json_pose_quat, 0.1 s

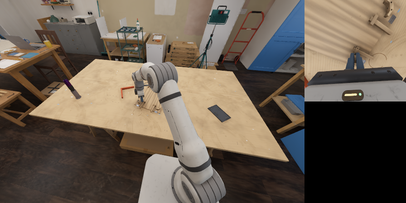R 567 358 40, -5 -7 -100, -93 -35 7, 6. Base. Head 10 48. Camera 1 164 675, 66 12 -74, 18 -98 0
{"arm": {"position": [0.567, 0.358, 0.040], "rotation": [0.044, 0.823, -0.567, 0.000], "gripper": 0.006}, "base": [0.000, 0.000, 0.000], "head": [0.182, 0.836]}

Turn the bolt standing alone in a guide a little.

{"arm": {"position": [0.568, 0.358, 0.038], "rotation": [0.044, 0.770, -0.637, -0.004], "gripper": 0.000}}
